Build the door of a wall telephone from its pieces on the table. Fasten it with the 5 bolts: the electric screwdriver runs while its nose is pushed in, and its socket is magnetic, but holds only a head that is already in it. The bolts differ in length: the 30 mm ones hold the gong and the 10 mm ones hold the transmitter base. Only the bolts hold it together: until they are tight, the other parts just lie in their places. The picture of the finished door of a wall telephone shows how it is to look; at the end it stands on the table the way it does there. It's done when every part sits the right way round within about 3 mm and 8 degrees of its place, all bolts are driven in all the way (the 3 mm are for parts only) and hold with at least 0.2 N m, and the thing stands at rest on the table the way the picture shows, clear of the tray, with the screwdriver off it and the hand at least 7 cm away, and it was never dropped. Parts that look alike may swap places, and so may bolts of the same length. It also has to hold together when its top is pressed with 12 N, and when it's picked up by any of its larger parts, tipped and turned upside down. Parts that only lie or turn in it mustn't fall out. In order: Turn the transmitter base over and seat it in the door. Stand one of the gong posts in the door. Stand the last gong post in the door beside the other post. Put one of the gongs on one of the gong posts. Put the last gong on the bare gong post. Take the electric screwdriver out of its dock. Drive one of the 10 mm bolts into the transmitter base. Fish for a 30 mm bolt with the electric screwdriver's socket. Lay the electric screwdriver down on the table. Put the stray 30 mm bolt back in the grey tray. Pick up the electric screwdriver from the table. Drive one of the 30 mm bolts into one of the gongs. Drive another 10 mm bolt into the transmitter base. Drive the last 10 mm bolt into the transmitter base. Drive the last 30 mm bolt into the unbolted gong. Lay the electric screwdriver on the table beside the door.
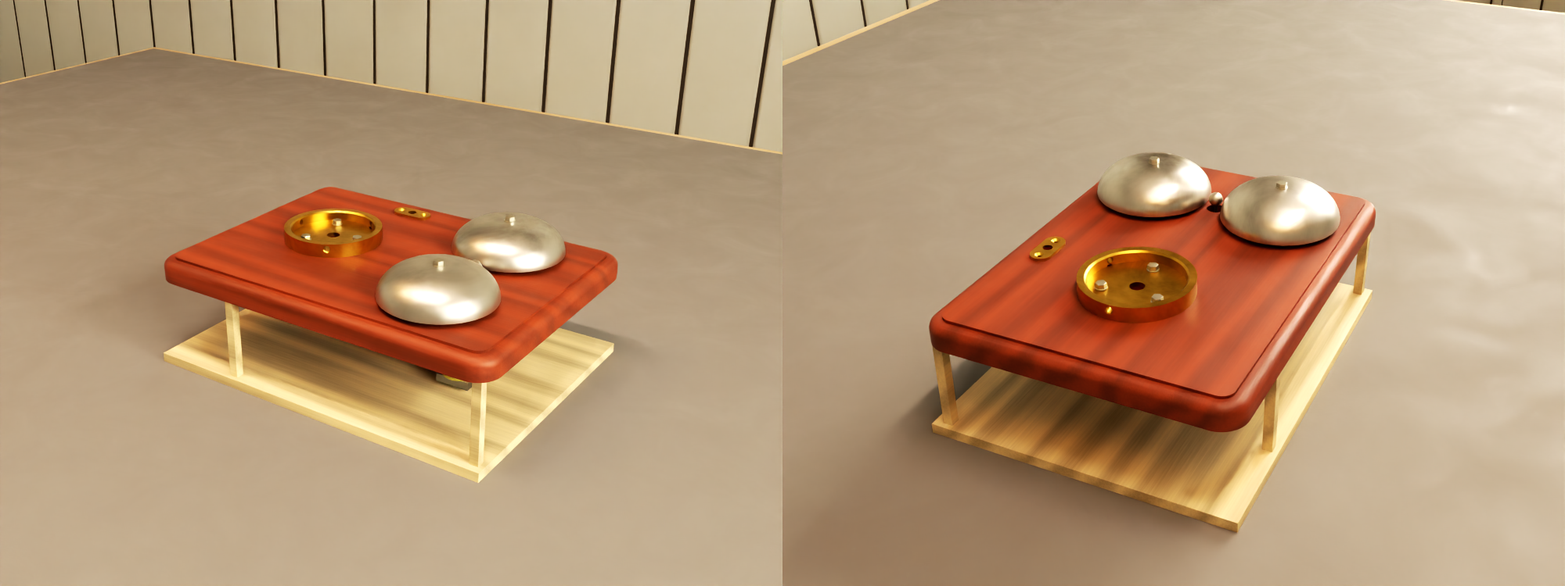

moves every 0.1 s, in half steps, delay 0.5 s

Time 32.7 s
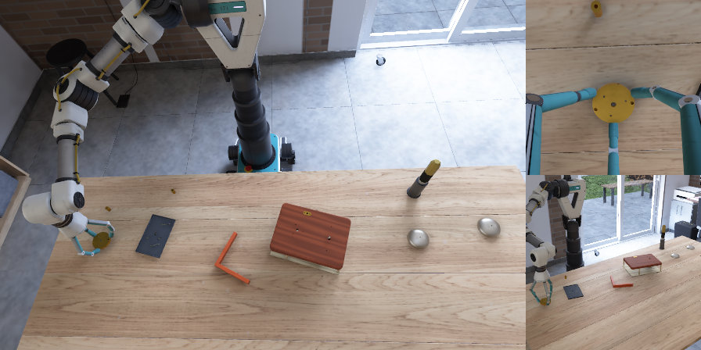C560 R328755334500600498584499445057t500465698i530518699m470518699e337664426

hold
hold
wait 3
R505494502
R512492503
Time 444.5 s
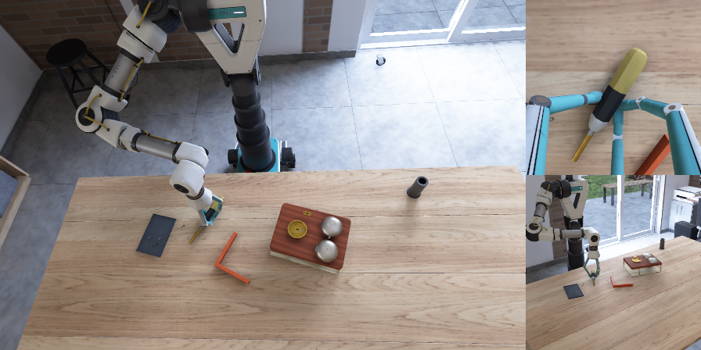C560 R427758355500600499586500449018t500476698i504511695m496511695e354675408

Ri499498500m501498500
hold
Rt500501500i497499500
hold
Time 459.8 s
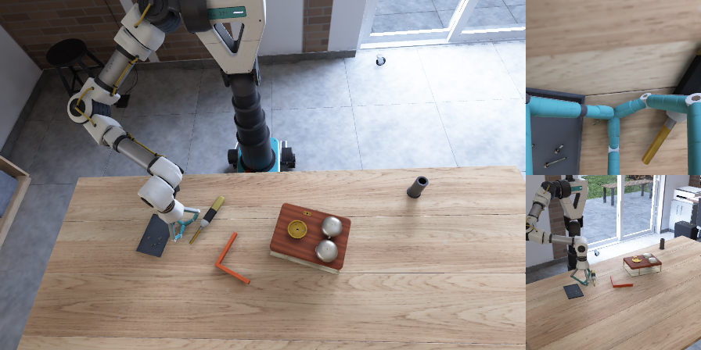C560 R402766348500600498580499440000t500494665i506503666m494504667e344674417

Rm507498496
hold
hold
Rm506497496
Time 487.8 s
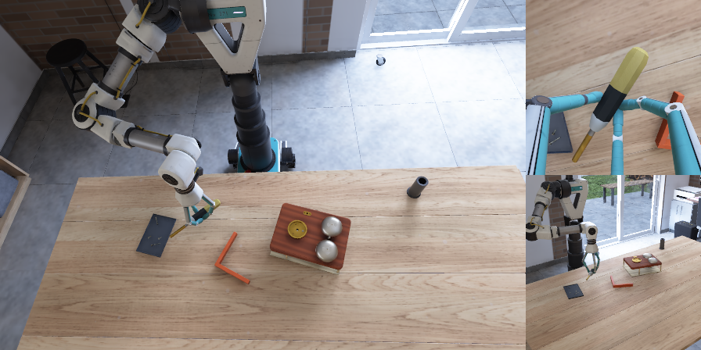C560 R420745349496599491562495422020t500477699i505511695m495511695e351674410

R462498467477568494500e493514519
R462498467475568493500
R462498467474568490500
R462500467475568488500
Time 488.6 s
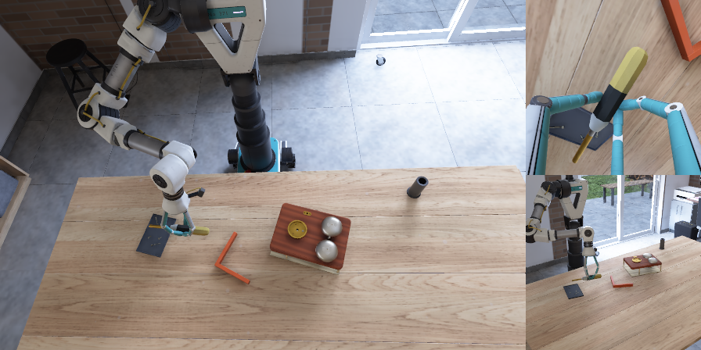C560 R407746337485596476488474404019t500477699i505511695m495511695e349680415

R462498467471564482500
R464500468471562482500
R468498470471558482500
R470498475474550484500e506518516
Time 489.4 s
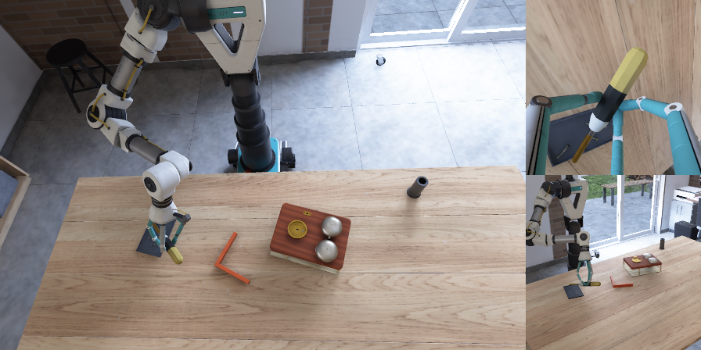C560 R394747326477590462427459445019t500476699i504511695m495511695e351688422

hold
hold
R501496503
hold
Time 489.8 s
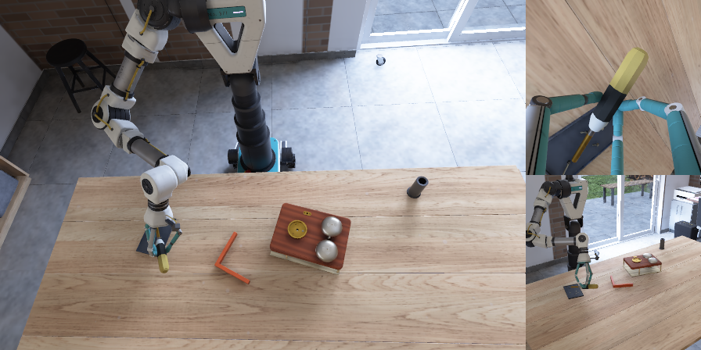C560 R389747321474586457412460475019t500476699i504511695m495511695e352691424

hold
hold
hold
hold
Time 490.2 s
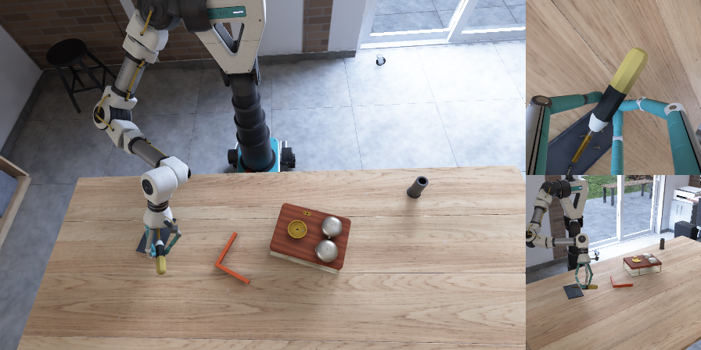C560 R388747320473585456410461480019t500476699i504511695m495511695e352691424

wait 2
R500496504
R499500506
R498502510
R497504512
R496504514
R496504514
R497504512
hold
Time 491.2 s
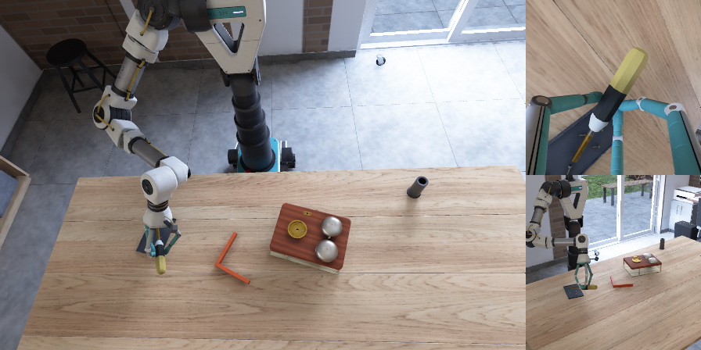C560 R388748320473585456410461480019t500476699i504511695m495511695e352691425

hold
hold
R503496503
hold
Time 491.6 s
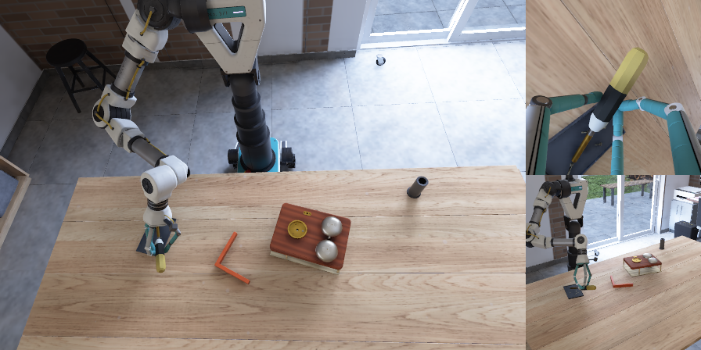C560 R387749322473585456410461480019t500476699i504511695m495511695e351692426

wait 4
R500494504498500499500
R498494508496498498500
R496492514495498498500
R493494519
R496494523498498499500
R501496522500492500500
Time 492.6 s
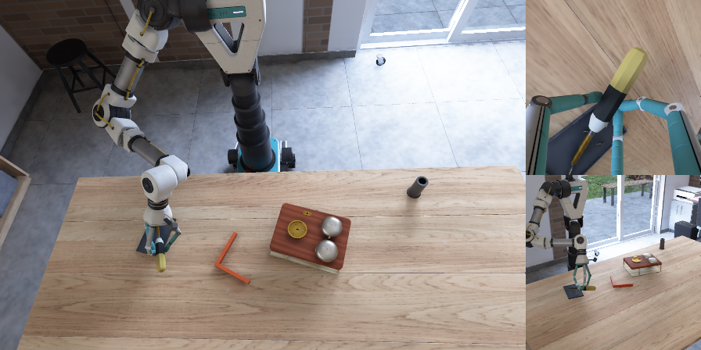C560 R387750323473585456410461480019t500476699i504511695m495511695e351692427

R504496520500488500500
R509494515500486500500
R511496514500488500500
hold
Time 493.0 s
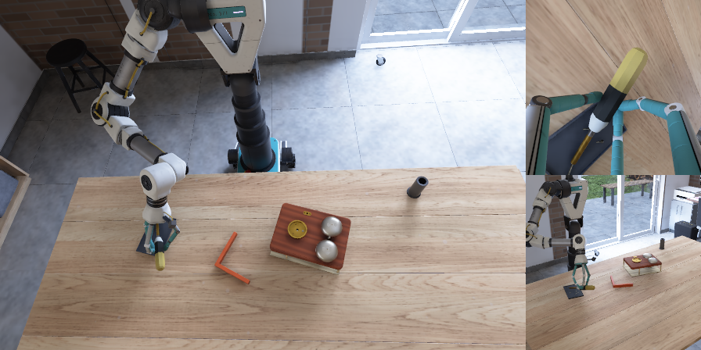C560 R386749324474585454410461480019t500476699i504511695m495511695e349691430

R506496505500494500500
R503496503
hold
hold
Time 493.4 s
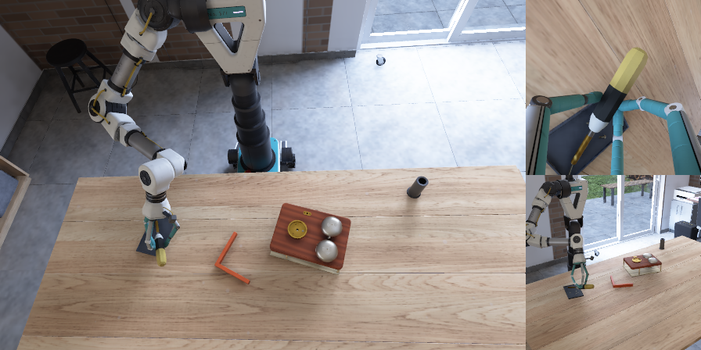C560 R386749327477585452411462475019t500476699i504511695m495511695e346691433

hold
hold
hold
hold
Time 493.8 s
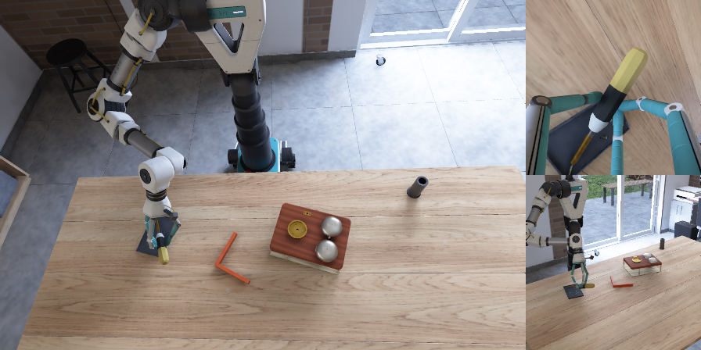C560 R387749328478585452412462472019t500476699i504511695m495511695e345690433

hold
hold
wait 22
R499498502500504500500
R493498497500510500500
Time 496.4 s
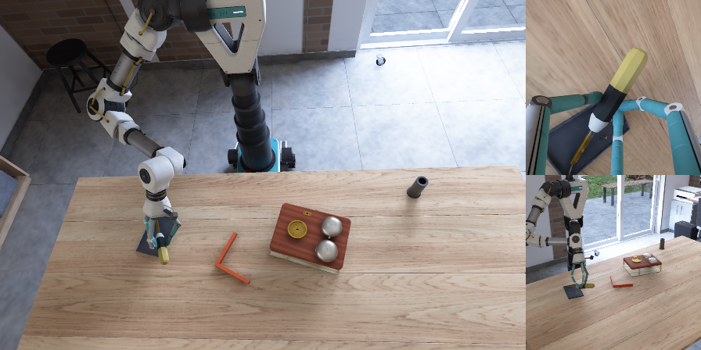C560 R387749328479585452412462472019t500476699i504511695m495511695e345690433

R485500495502514501500
R479498493502518501500
R478498494502518501500
R477498496503520503500
R477498496503520503500
R477498498504520502500
R476498495502520501500m523480487
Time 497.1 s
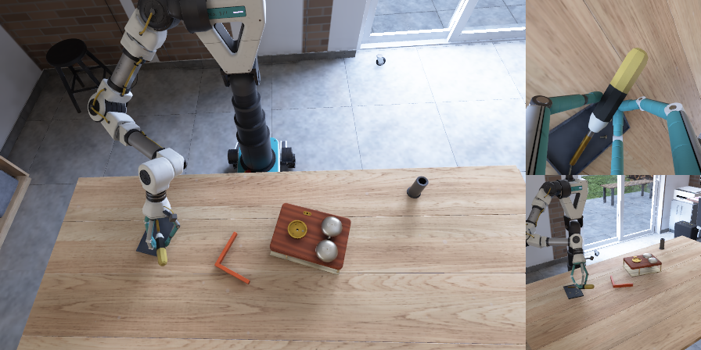C560 R386750327477585453411462475019t500476699i504511695m495511695e346691433

R475498497502518501500i481479488
R476498495502518501500
R475496497504518502500
R477498498504520502500
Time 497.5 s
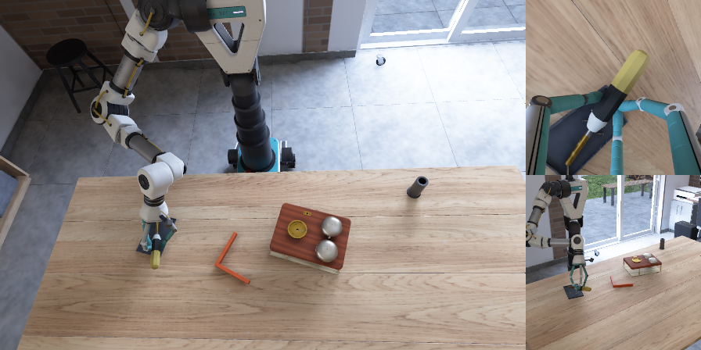C560 R382750326471586457409461484019t500476699i503511695m495511695e349692431

R477498498504520502500i482478488
R476498500504520502500
R476498500502518501500
R474498499502518501500
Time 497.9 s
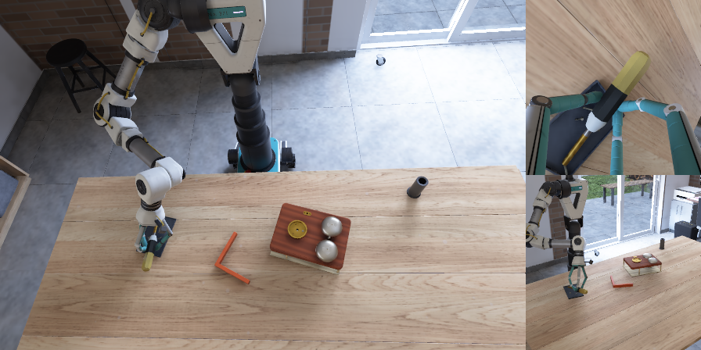C560 R377751326466586462408461494019t500476699i503511695m495511695e350693429

R476498500502518501500i483478488m524481486
R480496500502516501500
R488496501
hold
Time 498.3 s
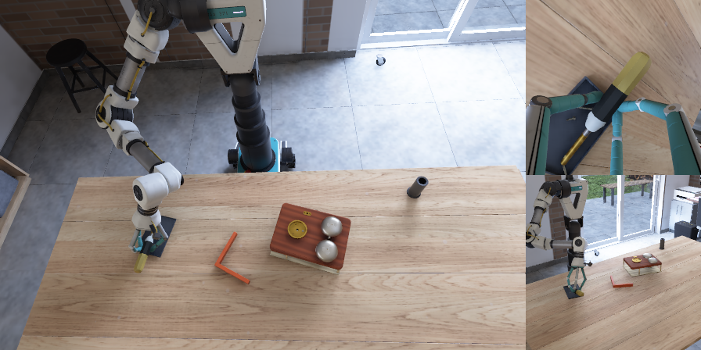C560 R373751325462587468408461504019t500476699i502511695m494510695e353693426

hold
Rm524482486
Ri484477488
hold
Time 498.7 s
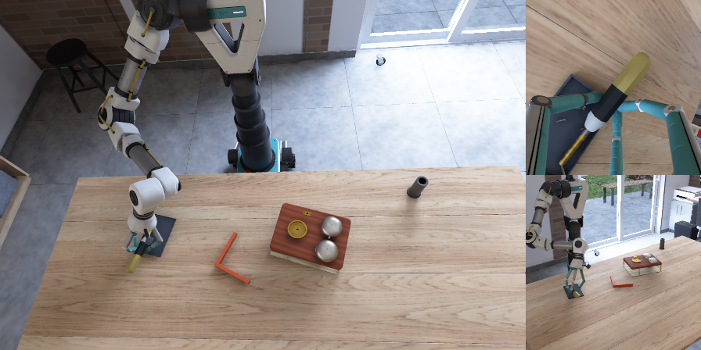C560 R369752325459587473409461514019t500476699i502511695m494510695e355694425

hold
hold
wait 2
Rm525482487
hold
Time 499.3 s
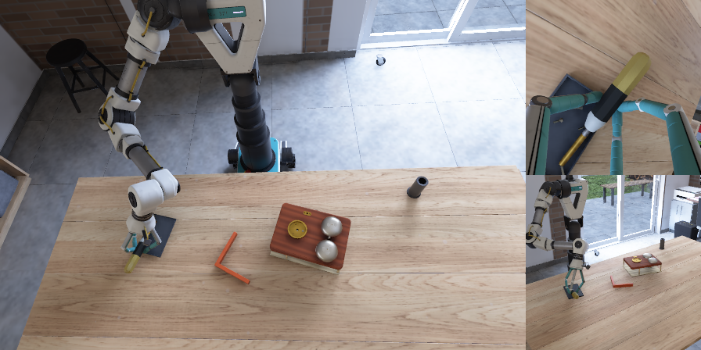C560 R368752325458587474409461516019t500476699i502511695m494510695e355694424

hold
Ri484476489
hold
Rm525483487
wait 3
Ri485476488
Rt499534487
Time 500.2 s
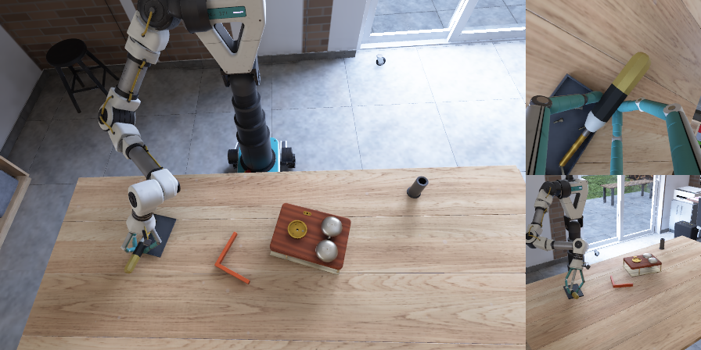C560 R368752325458587474409461516019t500476699i502511695m494510695e355694424

Rt499534487i485475488
Rt499534487
Rt500533488i476480486m518479488
Ri475480486m517479489
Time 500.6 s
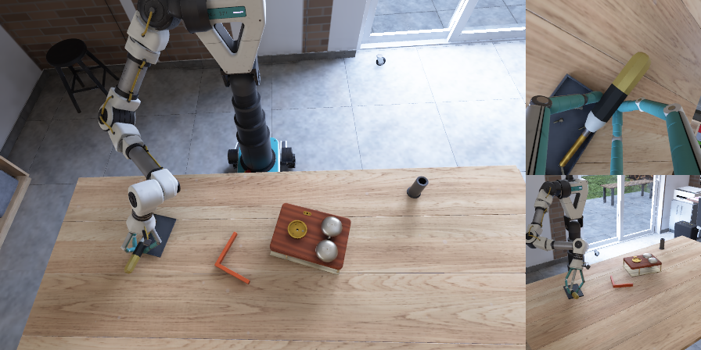C560 R368752325458587474409461516019t500476699i502511695m495510695e355694424

hold
Rm518479488
hold
Ri477479487
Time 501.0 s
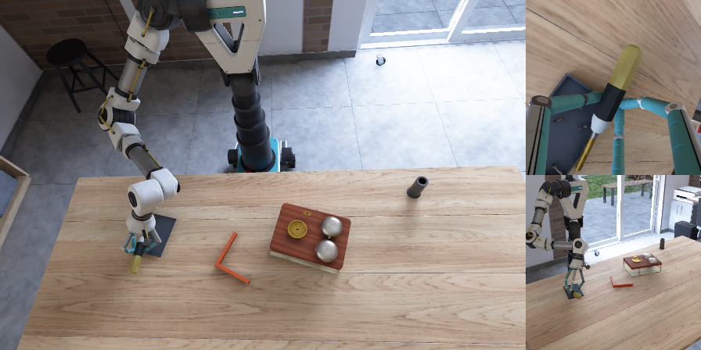C560 R367752325458587474409461515019t500476699i507510695m499511694e355694425

hold
hold
hold
R502494501
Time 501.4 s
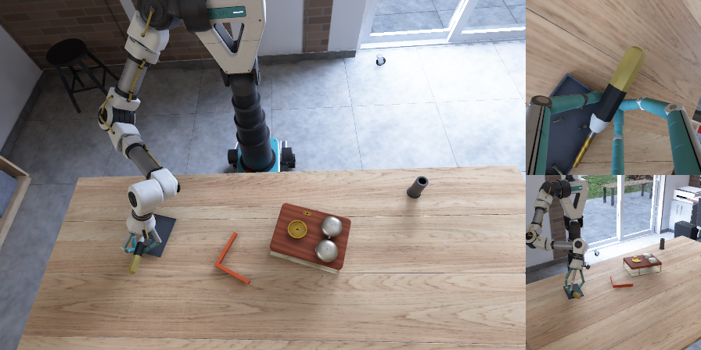C560 R368752325458587474409461515019t500476699i505511695m497511695e355694425

R503494499
R501492498m520479487
R501492498i478479487
R499492497
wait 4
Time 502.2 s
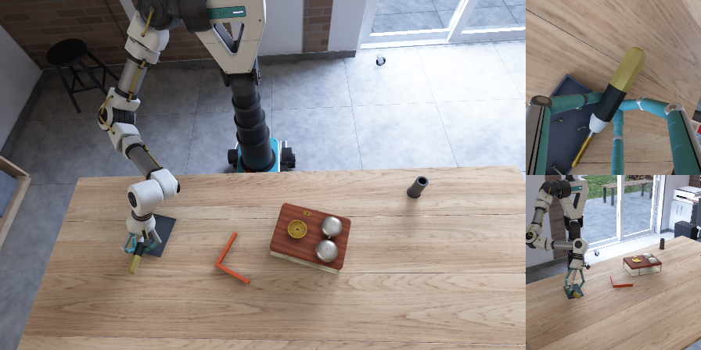C560 R368752325458587474409461515019t500476699i505511695m497511695e355694424

hold
hold
hold
hold
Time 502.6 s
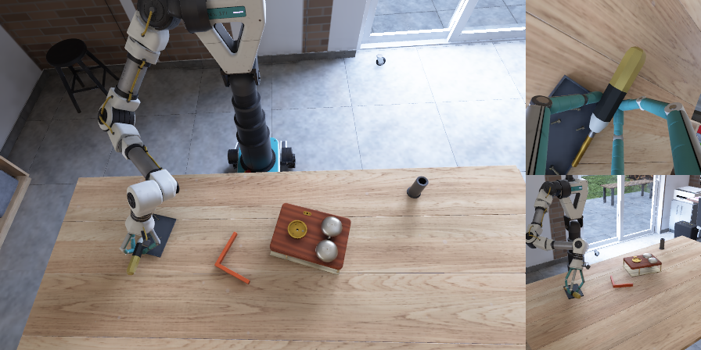C560 R367751324458587474409461515019t500476699i505511695m497511695e355693424

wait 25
R502494501
R502490501
R501486503
R501480503
R501480503
R501482503
hold
hold
hold
R504494502
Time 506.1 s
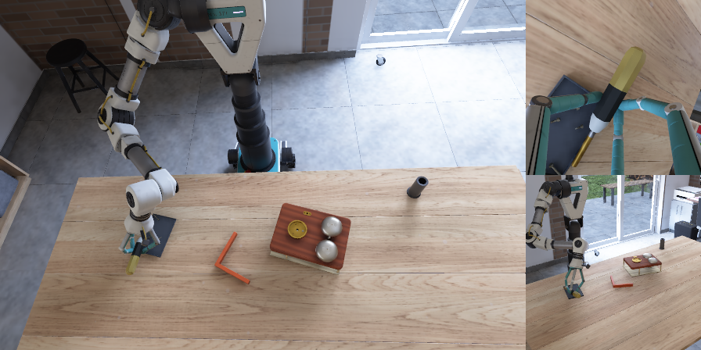C560 R367750324458587474409461515019t500476699i505511695m497511695e355693424

hold
hold
Ri479479487
hold
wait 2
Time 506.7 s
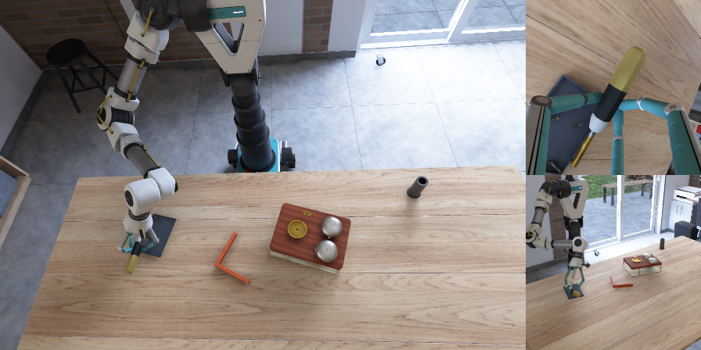C560 R367748324458587474409461515019t500476699i505511695m497511695e355693424

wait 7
Rt501533488
Rt501533488
R503494503500498500500t501533488
R509494504502494496500t501533488
R516494507505488494500t501533488
R526492510507478490500t501533488
R538492513507468484500t501533488
R550492516510456478500t501533488m520478487
R558492518510448474500t501533488e461478524
R563492520509440471500t501533488
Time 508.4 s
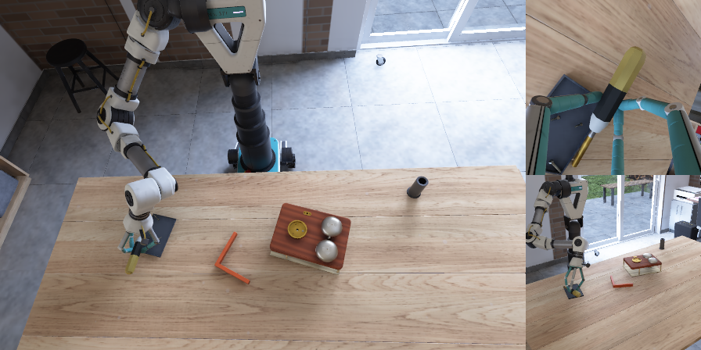C560 R367748324459587474409461514019t500476699i505511695m497511695e355693424

R568492520507438470500t501533488
R570492521503436469500t501533488
R568492520501436470500t501533488
R568494520498438471500t501533488
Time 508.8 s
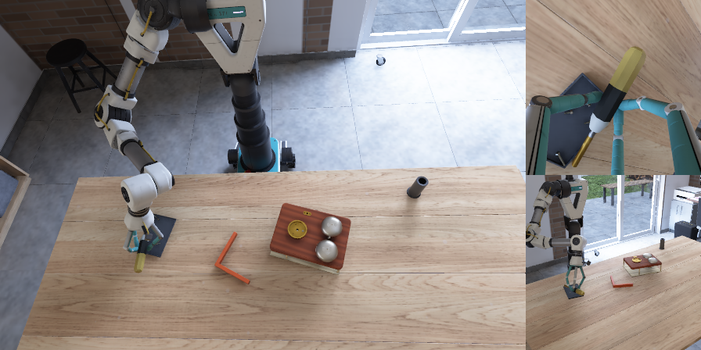C560 R373748326470591472405468498019t500476699i505511695m497511695e352692426

R562494519495442472500t501533488
R552494515494450475500t501533488
R541494512494460480500t501533488
R531494510494470484500t501533488
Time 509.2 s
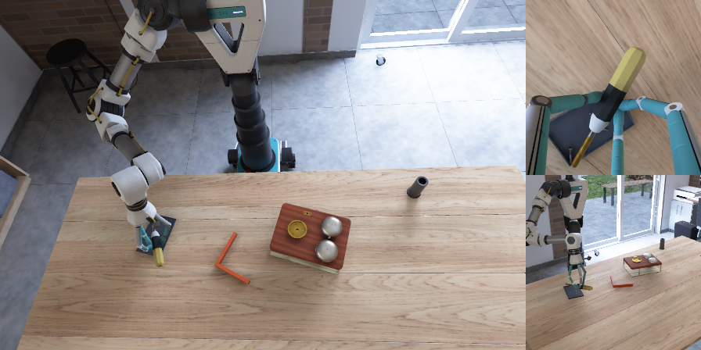C560 R385748328495595470408484464019t500476699i505511695m497511695e345688430

R521496507t501533488
R511496505498490495500t501533488
Rt501533488
Rt501533488
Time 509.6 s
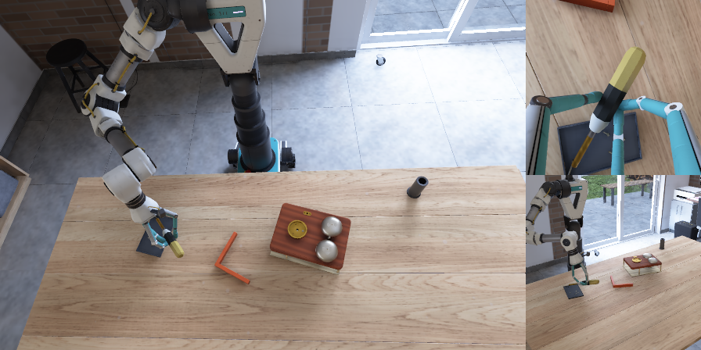C560 R396748331520594471423496436019t500476699i505511695m497511695e341686434

Rt501533488
Rt501533488
Rt501533488
Rt501533488
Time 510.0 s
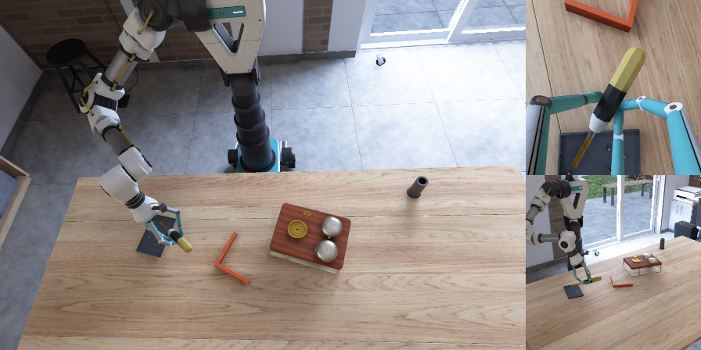C560 R401748332529591472432500427019t500476699i505511695m497511695e340685435

Rt501533488
Rt501533488
Rt501533488
R500498504t501533488
R498500505t501533488
R491502509t501533488
R488504512498502499500t501533488
R488506512t501533488e486490516
R491506511t501533488
Rt501533488
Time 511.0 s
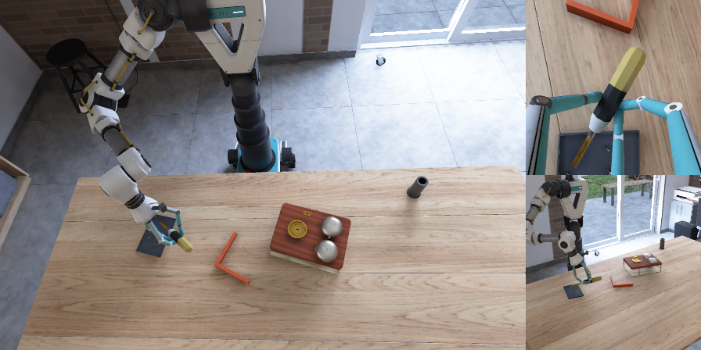C560 R401748332530591472433500426019t500476699i505511695m497511695e340685435

Rt501533488
Rt501533488
Rt501533488
Rt501533488
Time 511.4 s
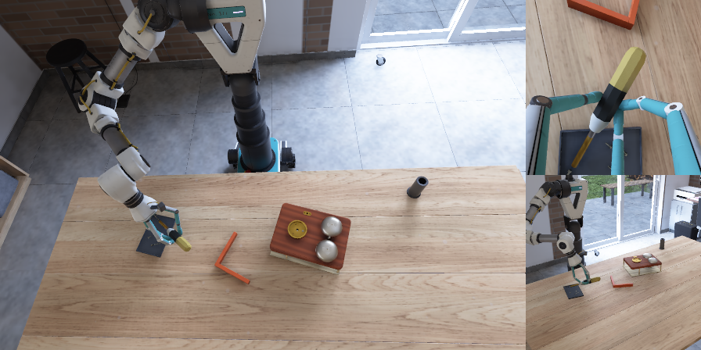C560 R399749333530591472432500426019t500476699i505511695m497511695e339685437

Rt501533488
Rt501533488
Rt501533488
R501494503t501533488
R498494505499502497500t501533488
R493494510497502497500t501533488
R491494509t501533488
R492494507499504497500t501533488
Rt501533488
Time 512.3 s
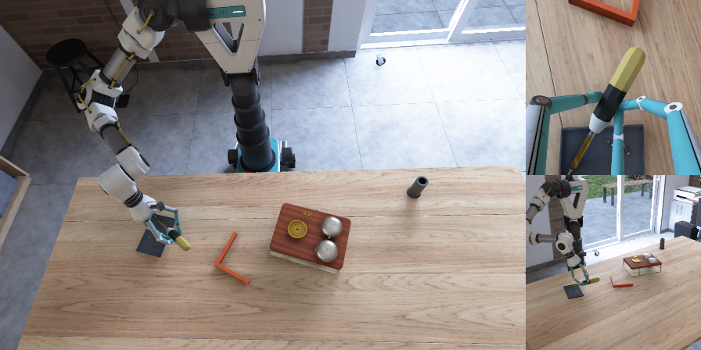C560 R398750334531591472432500427019t500476699i505511695m497511695e338684438

Rt501533488i479478488
Rt501533488
Rt501533488i479478487
Rt501533488
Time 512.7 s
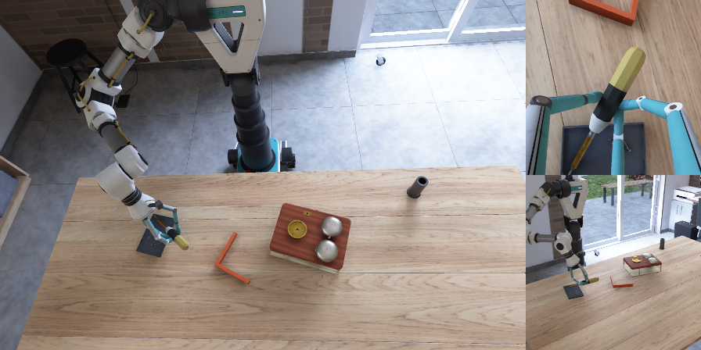C560 R397750335532590470432500427019t500476699i505511695m497511695e337684440

Rt501533488m519478487
Rt501533488
Rt501533488
Rt501533488
Rt501533488
Rt501533488
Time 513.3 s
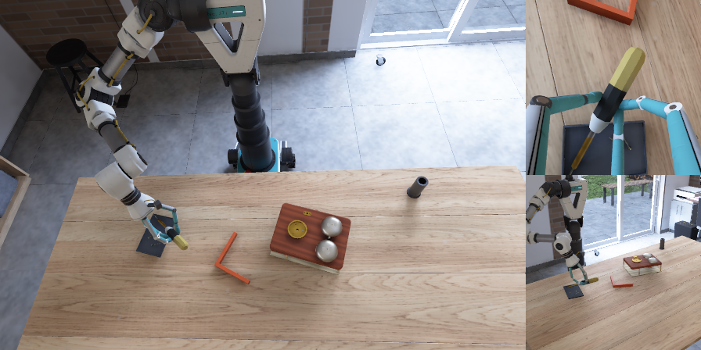C560 R397750335532590470430501428019t500476699i505511695m497511695e337683440

Rt501533488
Rt501533488
Rt501533488
Rt501533488
Rt501533488
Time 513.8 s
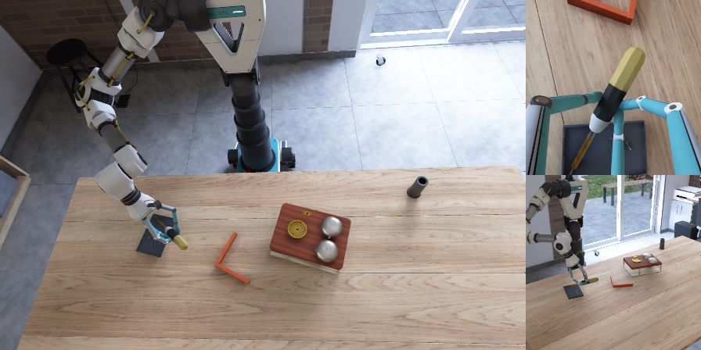C560 R397750335532590470430501428019t500476699i505511695m497511695e337683440

Rt501533488
Rt501533488
Rt501533488
Rt501533488
Rt501533488m518478487
Rt501533488
Rt501533488
Rt501533488
Rt501533488
Rt501533488
Rt501533488i478478487
Rt501533488
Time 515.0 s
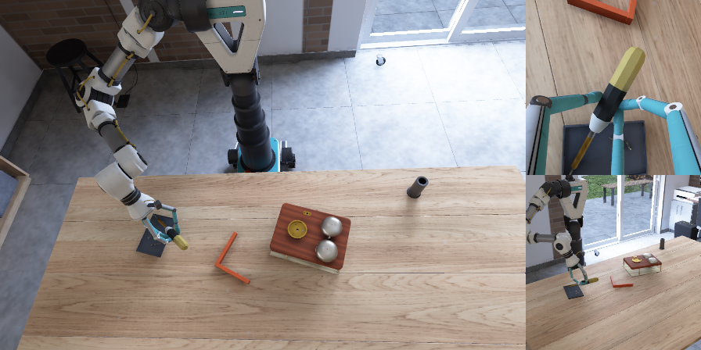C560 R397750335532590470430501428019t500476699i505511695m497511695e337683440

Rt501533488
Rt501533488m518478488
Rt501533488
R501496503499502502500t501533488
R496500494503510503500t501533488
R493506486506520507500t501533488
R488508479509528509500t501533488
R486510478511532509500t501533488i478478486
R492504488507522508500t501533488
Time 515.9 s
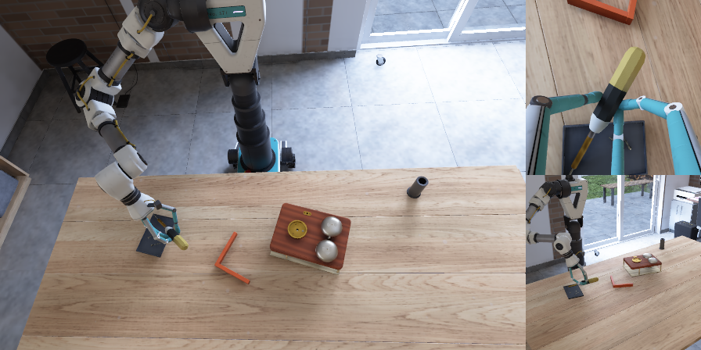C560 R397750335532590470430501428019t500476699i505511695m497511695e337683440

R504500502505506504500t501533488
R516496514501490503500t501533488m518478488
R523496522500480500500t501533488
R526494525500472500500t501533488
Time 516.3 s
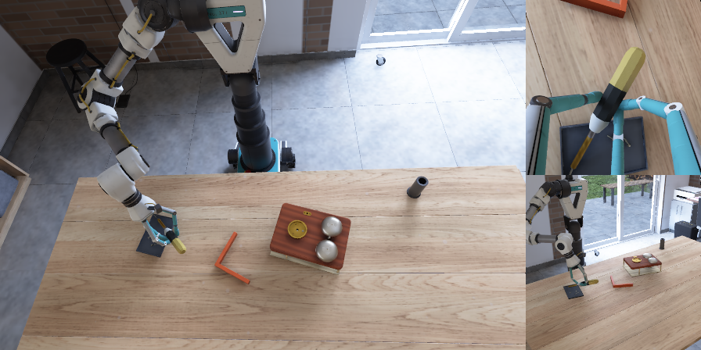C560 R396751333527592470424501434019t500476699i505511695m497511695e339685438

R529494529500468500500t501533488
R527494532500464500500t501533488
R529496537500462500500t501533488
R530496540500458500500t501533488
